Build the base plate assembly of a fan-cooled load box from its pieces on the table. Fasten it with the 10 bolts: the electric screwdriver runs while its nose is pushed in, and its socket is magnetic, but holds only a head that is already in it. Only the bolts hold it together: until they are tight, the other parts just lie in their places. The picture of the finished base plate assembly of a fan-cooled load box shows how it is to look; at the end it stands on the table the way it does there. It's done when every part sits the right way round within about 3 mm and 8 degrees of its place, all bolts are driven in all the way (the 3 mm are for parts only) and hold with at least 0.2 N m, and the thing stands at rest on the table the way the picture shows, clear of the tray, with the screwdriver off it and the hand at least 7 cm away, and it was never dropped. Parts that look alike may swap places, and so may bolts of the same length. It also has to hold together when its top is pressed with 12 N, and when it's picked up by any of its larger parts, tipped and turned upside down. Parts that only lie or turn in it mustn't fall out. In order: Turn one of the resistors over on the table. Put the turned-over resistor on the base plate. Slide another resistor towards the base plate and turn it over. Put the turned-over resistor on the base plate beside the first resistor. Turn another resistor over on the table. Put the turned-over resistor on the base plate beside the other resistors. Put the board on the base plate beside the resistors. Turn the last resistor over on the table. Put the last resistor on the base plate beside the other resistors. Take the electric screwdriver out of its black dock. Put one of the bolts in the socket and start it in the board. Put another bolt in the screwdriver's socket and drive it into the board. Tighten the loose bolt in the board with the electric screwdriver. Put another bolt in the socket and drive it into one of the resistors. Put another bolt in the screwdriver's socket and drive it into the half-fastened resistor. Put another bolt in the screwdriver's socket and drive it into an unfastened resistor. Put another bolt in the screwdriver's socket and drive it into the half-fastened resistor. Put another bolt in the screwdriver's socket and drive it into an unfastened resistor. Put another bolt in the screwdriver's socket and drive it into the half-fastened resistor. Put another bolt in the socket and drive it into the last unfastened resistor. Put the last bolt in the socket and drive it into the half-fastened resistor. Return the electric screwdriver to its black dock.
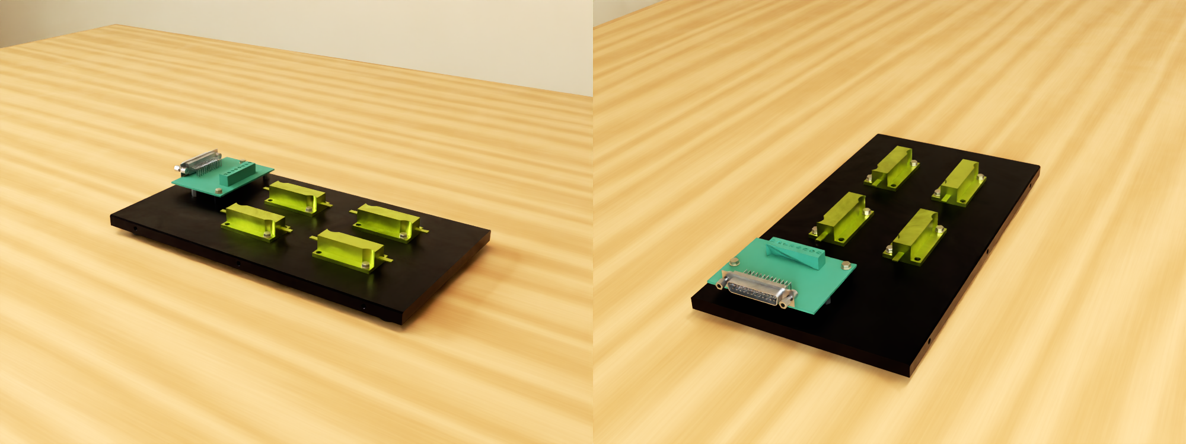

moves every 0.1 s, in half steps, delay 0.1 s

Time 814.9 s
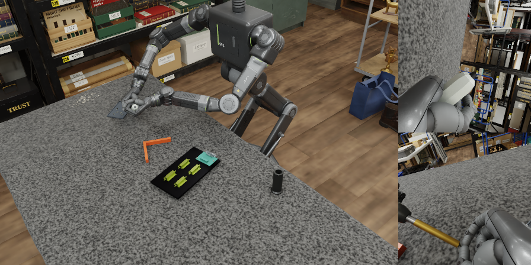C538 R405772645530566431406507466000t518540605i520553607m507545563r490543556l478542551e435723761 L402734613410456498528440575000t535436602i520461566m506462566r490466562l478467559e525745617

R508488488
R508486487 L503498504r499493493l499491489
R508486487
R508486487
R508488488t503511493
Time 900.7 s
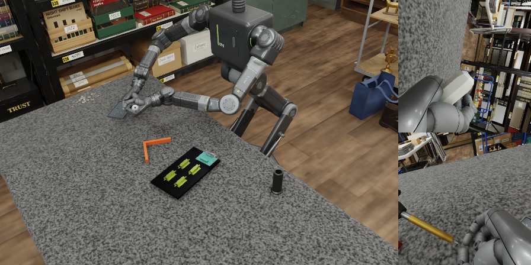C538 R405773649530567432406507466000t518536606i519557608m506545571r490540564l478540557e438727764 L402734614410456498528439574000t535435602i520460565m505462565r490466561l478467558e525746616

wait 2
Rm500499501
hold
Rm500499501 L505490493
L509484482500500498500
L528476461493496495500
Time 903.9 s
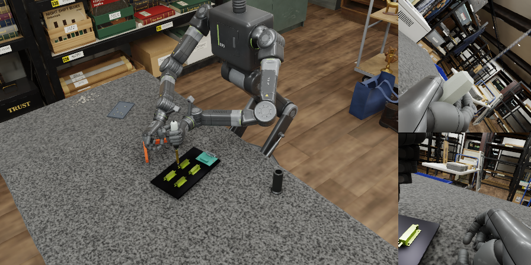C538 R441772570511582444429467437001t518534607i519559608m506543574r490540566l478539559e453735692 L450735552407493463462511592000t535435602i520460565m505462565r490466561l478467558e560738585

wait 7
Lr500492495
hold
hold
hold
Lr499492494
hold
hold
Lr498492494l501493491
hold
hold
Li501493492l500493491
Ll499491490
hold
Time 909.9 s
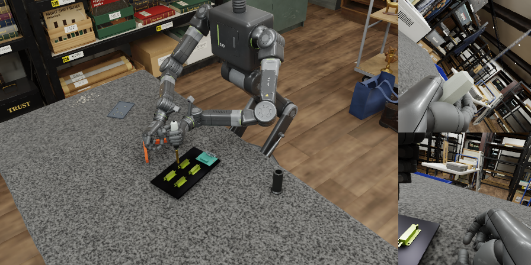C538 R440772570511582444429467438001t518534607i519559608m506543574r490540566l478539559e453735692 L450735552407493463462511592000t535435602i520460565m506462565r490466561l478467558e560738585

Ll499491490
hold
hold
hold
Lr500492494
hold
hold
Ll500491490
Lr499492494
hold
hold
hold
Lr498492494
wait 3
Ll501492491
hold
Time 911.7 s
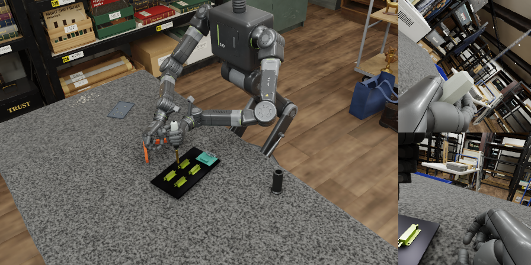C538 R440772570511582444429467438001t518534607i519559608m506543574r490540566l478539559e453735692 L450735552407493463462511592000t535435602i520460565m506462565r490466561l478467558e560738585

hold
hold
Lr499492495l500493491
hold
hold
Li501493492
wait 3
L504500501
L506504499m499490495
L506504499
Lr499492494l500493491
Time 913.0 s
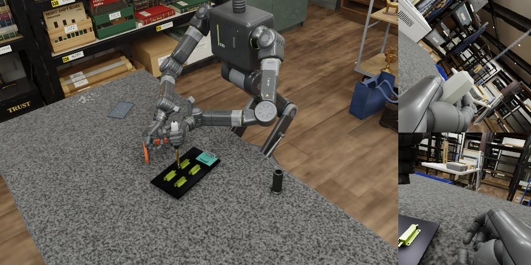C538 R440772570511582444429467438001t518534607i519559608m506543574r490540566l478539559e453735692 L450736552407493463462511592000t535435602i521460565m505462566r490465561l478467558e561738585

L503500504
L501500504m500491494
L501502504
L502500502
L502500502
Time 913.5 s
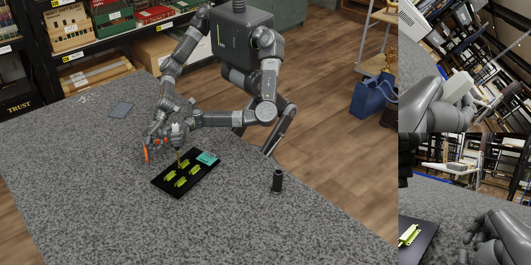C538 R440772570511582444429467438001t518534607i519559608m506543574r490540566l478539559e453735692 L451737552407493463462511592000t535435602i521460565m505462566r490465561l478467558e561739585

L502500502
L503500504
hold
hold
L498500502
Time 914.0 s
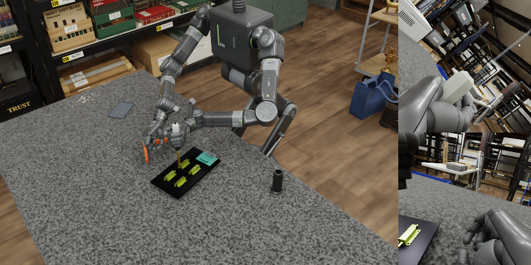C538 R440772570511582444429467438001t518534607i519559608m506543574r490540566l478539559e453735692 L451737552407493463462511592000t535435602i521460565m505462566r490465561l478467558e561739586

Li500492493
hold
hold
Lm500491494
hold
Li500493492
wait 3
Lr500493494l500493490
Li501493492
hold
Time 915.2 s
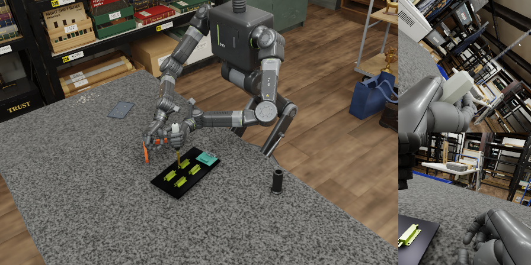C538 R440772570511582444429467438001t518534607i519559608m506543574r490540566l478539559e453735692 L451738552407493463462511592000t535435602i520460565m506462566r491465561l478467558e561739586

hold
hold
Lr499492494
hold
hold
Lm499491493r498493494
hold
hold
hold
Lr499492494
hold
Lm500491494
hold
Ll501493490
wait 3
Ll500493491
hold
Li500493492m499491495r499492495
hold
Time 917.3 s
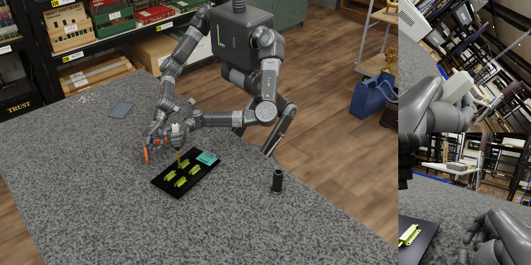C538 R440772570511582444429467438001t518534607i519559608m506543574r490540566l478539559e453735692 L451738552407493463462512592000t535435602i520460565m506462565r490466561l478467558e561739586

hold
hold
hold
Lm500491494
Ll501493491
hold
hold
Ll500493491
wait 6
Lr499492494
hold
hold
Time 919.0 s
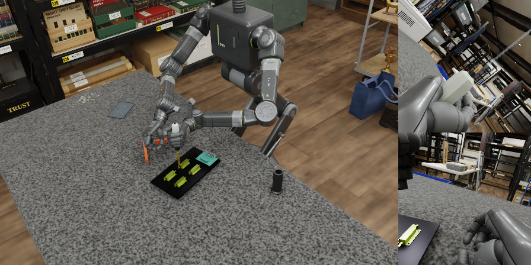C538 R440772570511582444429467438001t518534607i519559608m506543574r490540566l478539559e453735692 L451738552407494463462511592000t535435602i520460565m505462565r491465561l478467558e561739585

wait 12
Lr498493494
hold
hold
hold
hold
Lr499492494
hold
hold
hold
Li501493492r499492494
hold
hold
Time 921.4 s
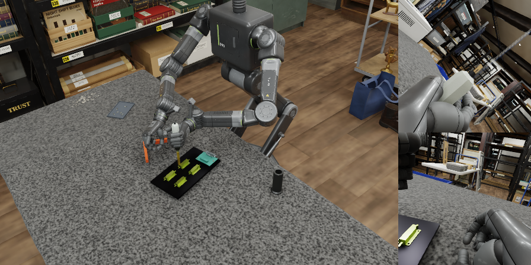C538 R440772570511582444429467438001t518534607i519559608m506543574r490540566l478539559e453735692 L451738552407494463462511592000t535435602i520460565m505462565r490466561l478467558e561739586

hold
hold
hold
hold
hold
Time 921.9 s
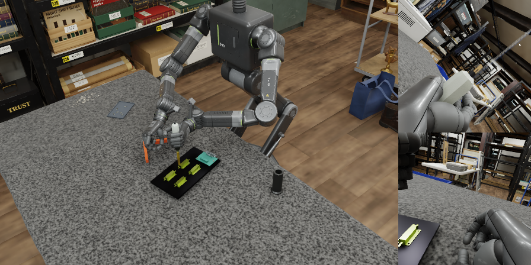C538 R440772570511582444429467438001t518534607i519559608m506543574r490540566l478539559e453735692 L451738552407494463462511592000t535435602i521460565m505462565r490466561l478467558e561739586

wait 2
Lr500492494
hold
Ll500494491
Lr499492494
L498498502
L496498501i500492492
L496498501
L496496503
L496494503r498492494l500493491
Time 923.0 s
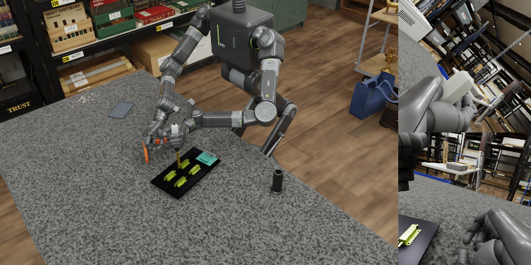C538 R440772570511582444429467438001t518534607i519559608m506543574r490540566l478539559e453735692 L450738552407494463462511592000t535435602i520460565m505462565r491466561l478467558e561739586

L496494503
hold
L500494502
L505494503
L507496505
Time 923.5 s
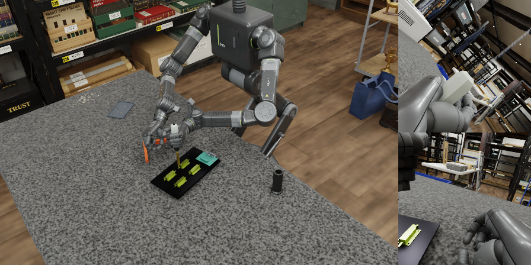C538 R440772570511582444429467438001t518534607i519559608m506543574r490540566l478539559e453735692 L450738552407494463463511592000t535435602i520460565m505462565r490466561l478467558e560739586

hold
hold
L500496502
hold
hold
Lr499492495
Ll501493490
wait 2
L501500504
L501504504
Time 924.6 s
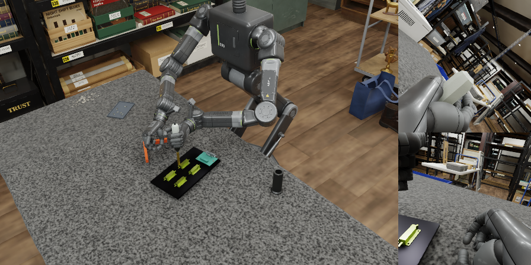C538 R440772570511582444429467438001t518534607i519559608m506543574r490540566l478539559e453735692 L451738552407493463462511592000t535435602i520460565m505462565r490465561l478467558e561739586

L501506504r500492494
L501504504l499491490
L501506504
L500508502
L500510502i501493492r499492494
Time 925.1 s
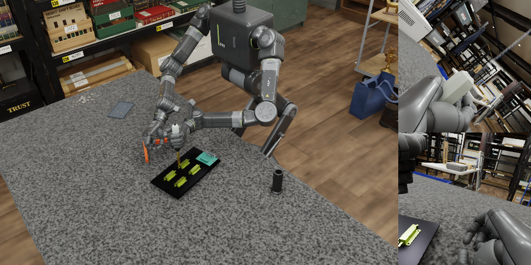C538 R440772570511582444429467438001t518534607i519559608m506543574r490540566l478539559e453735692 L451739552407493463462512592000t535435602i520460565m505462565r491465561l478467558e561739586

Ll500491490
L503508504
L502508502r498492494
hold
hold
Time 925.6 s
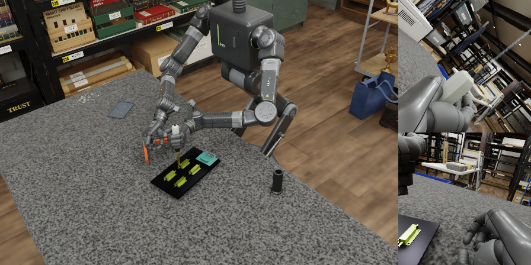C538 R440772570511582444429467438001t518534607i519559608m506543574r490540566l478539559e454735692 L451740552407494463462511592000t535435602i521460565m506462565r491466561l478467558e561739586

L501506504
hold
L501508504
Le498498498
Li500493492l499491490
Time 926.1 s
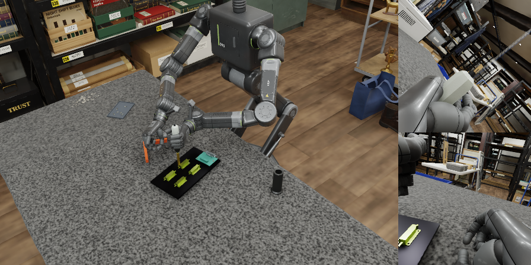C538 R440772570511582444429467438001t518534607i519559608m506543574r490540566l478539559e454735692 L450740552407494463462512592000t535435602i521460565m506462565r490466561l478467558e561740586

hold
L503508504
hold
L505508503
hold
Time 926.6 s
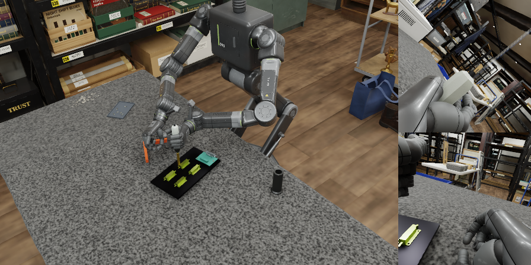C538 R440772570511582444429467438001t518534607i519559608m506543574r490540566l478539559e454735691 L450740552407494463462512592000t535435602i520460565m506462565r490466561l478467558e560739586

L504510501
hold
hold
L503508504
hold
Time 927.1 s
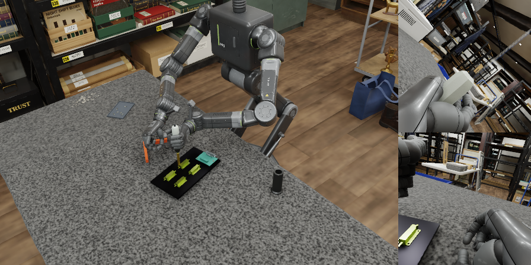C538 R440772570511582444429467438001t518534607i519559608m506543574r490540566l478539559e454735692 L451740552407494463462511592000t535435602i520460565m506462565r490466561l478467558e560739586

hold
hold
L501508504
hold
hold
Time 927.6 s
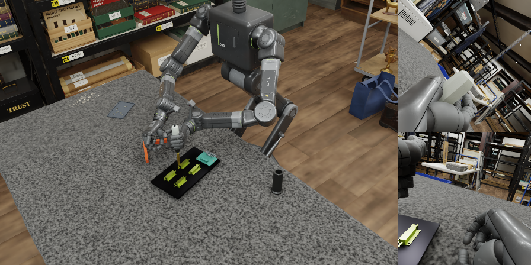C538 R440772570511582444429467438001t518534607i519559608m506543574r490540566l478539559e454735692 L450740552407494463462512592000t535435602i520460565m506462565r490466561l478467558e560739586

L503508504
hold
hold
Lr499492495
hold
